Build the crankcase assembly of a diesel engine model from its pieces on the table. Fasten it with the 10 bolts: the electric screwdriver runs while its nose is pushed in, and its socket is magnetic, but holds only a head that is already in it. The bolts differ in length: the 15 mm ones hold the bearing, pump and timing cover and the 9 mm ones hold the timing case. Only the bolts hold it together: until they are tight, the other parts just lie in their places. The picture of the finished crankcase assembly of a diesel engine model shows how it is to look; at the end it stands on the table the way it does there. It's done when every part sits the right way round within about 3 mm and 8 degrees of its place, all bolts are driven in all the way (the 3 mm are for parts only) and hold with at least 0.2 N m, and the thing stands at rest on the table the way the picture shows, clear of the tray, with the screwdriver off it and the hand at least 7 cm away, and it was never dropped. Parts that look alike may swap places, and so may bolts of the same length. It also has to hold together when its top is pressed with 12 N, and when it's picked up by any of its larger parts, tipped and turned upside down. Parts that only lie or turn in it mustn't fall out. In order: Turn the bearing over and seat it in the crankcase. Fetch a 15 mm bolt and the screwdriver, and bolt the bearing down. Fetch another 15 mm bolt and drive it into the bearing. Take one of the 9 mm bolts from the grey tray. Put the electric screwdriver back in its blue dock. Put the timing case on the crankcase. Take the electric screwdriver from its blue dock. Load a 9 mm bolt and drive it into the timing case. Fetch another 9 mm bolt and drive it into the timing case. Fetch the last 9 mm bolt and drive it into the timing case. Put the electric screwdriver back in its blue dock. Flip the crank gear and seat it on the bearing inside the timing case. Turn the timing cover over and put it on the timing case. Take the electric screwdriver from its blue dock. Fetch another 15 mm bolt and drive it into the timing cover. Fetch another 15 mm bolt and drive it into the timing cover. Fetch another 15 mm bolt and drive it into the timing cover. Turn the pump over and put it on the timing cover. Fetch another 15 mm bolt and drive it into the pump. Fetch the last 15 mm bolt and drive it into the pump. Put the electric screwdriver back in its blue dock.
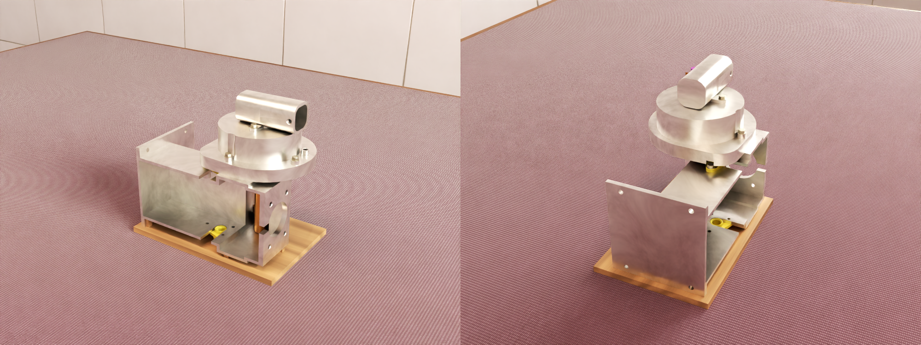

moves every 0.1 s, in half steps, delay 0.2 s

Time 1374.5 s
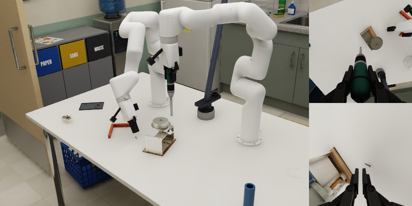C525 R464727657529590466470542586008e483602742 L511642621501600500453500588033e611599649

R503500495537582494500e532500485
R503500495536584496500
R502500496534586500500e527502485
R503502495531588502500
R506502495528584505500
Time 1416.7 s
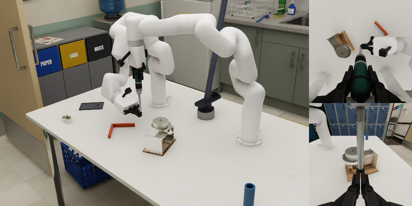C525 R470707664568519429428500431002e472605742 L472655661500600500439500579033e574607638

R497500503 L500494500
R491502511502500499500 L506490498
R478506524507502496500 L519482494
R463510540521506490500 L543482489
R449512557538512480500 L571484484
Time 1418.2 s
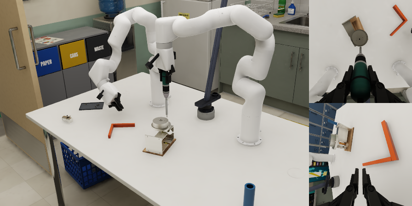C525 R436716706551562440449578537008e477601755 L506658653500600500439500579033e612599651

R432520580564568474500
R430520584563572475500
R432518580558572479500
R430520584555578481500
R433520582551580485500
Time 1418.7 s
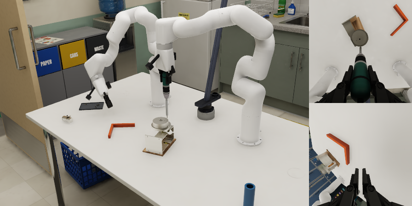C525 R418721728536581454510546588008e477601757 L506658653500600500439500579033e612599652

R433518582548582488500
R433518579545582491500
R436520576540580494500
R449522563533568495500
R466522543523546499500
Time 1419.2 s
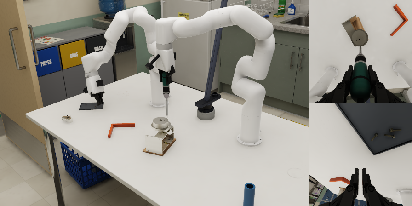C525 R403725747519593469569510572008e472602756 L506658653500600500439500579033e612599652

R480518520511524501500
R494514508
hold
R500502497501500502500
hold
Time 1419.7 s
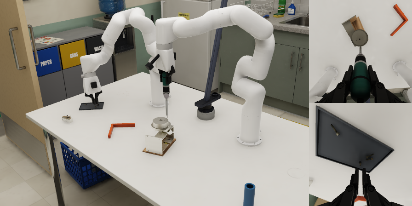C525 R396730755513596477587500549008e469604754 L506658653500600500439500579033e612599652

hold
hold
hold
hold
hold
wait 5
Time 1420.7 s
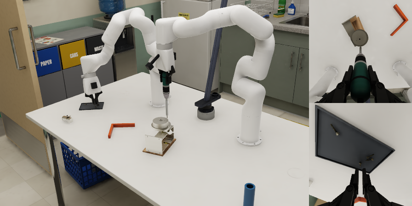C525 R396730755512597477587500549008e469603754 L506658653500600500439500579033e612599652

hold
hold
hold
hold
hold
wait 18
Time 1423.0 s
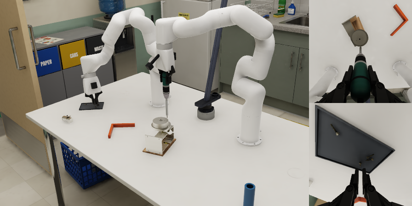C525 R396730755512597477587500549008e469603754 L506658653500600500439500579033e612599652

hold
hold
hold
hold
hold
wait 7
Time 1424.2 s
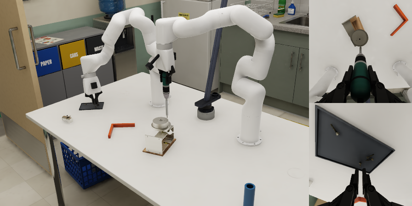C525 R396730755512597477587500549008e469603754 L506658653500600500439500579033e612599652

hold
hold
hold
hold
hold
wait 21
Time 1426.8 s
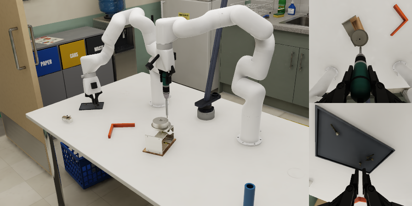C525 R396730755512597477587500549008e469603754 L506658653500600500439500579033e612599652

hold
hold
hold
hold
hold
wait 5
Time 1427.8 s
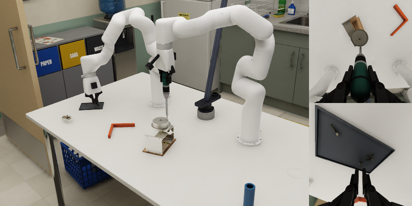C525 R396730755512597477587500549008e469603754 L506658653500600500439500579033e612599652

hold
hold
hold
hold
hold
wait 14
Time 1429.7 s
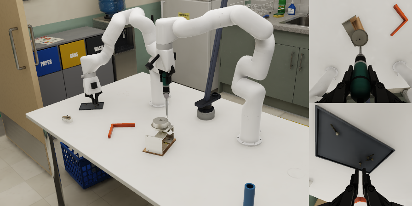C525 R396730755512597477587500549008e469603754 L506658653500600500439500579033e612599652

hold
hold
hold
hold
hold
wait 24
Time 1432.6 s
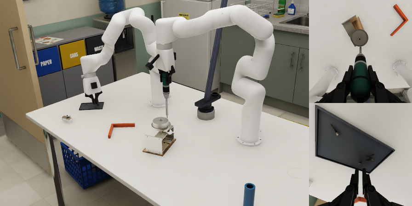C525 R396730755512597477587500549008e469603754 L506658653500600500439500579033e612599652

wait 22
L500500500
R500502500 L500506500
R502508499 L500510500
R503516497 L498512501
R505520496499498498500 L498510501
